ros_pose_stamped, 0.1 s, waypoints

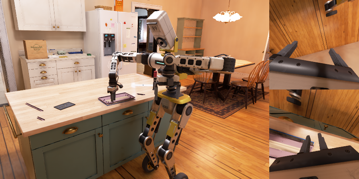R 342 -300 74, 0 0 -100, 86 52 0, 26. L 370 304 280, -1 1 -100, -87 49 1, 110. Base. Camera 1109 943 620, -60 -75 -30, -78 62 2
right_pose: {position: {x: 0.3419, y: -0.3002, z: 0.0743}, orientation: {x: -0.492, y: -0.871, z: 0.002, w: 0.002}}
right_gripper: {position: 0.0263}
left_pose: {position: {x: 0.3696, y: 0.3038, z: 0.2801}, orientation: {x: 0.504, y: -0.864, z: -0.005, w: 0.000}}
left_gripper: {position: 0.1100}
base: {forward: 0.0000, left: 0.0000, turn_left: 0.000}

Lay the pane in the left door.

right_pose: {position: {x: 0.3376, y: -0.3025, z: 0.0760}, orientation: {x: -0.493, y: -0.870, z: -0.002, w: 0.001}}
right_gripper: {position: 0.0266}
left_pose: {position: {x: 0.3690, y: 0.3012, z: 0.2819}, orientation: {x: 0.508, y: -0.861, z: -0.002, w: -0.003}}
base: {forward: -0.0857, left: 0.0000, turn_left: 0.001}
